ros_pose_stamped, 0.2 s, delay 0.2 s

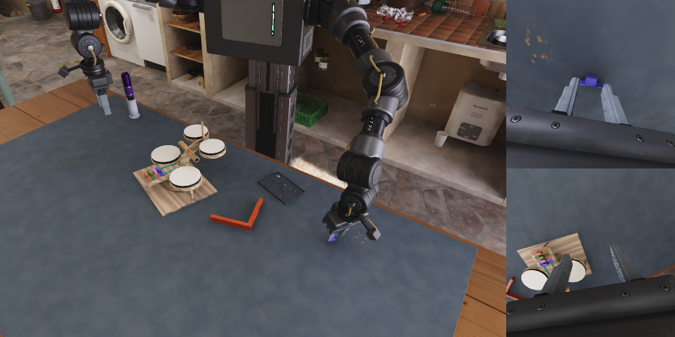R 472 -388 258, 0 0 -100, -60 -80 0, 60. L 538 421 35, -18 -19 -97, 73 -69 0, 36. Camera 1267 443 823, -73 -28 -62, -36 93 0
right_pose: {position: {x: 0.4719, y: -0.3881, z: 0.2576}, orientation: {x: -0.948, y: 0.317, z: -0.001, w: 0.000}}
right_gripper: {position: 0.0600}
left_pose: {position: {x: 0.5379, y: 0.4215, z: 0.0353}, orientation: {x: 0.911, y: 0.392, z: -0.118, w: 0.052}}
left_gripper: {position: 0.0356}

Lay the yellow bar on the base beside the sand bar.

right_pose: {position: {x: 0.4720, y: -0.3884, z: 0.2574}, orientation: {x: -0.948, y: 0.317, z: -0.001, w: 0.000}}
left_pose: {position: {x: 0.5412, y: 0.4246, z: 0.0169}, orientation: {x: 0.903, y: 0.393, z: -0.158, w: 0.071}}
left_gripper: {position: 0.0316}
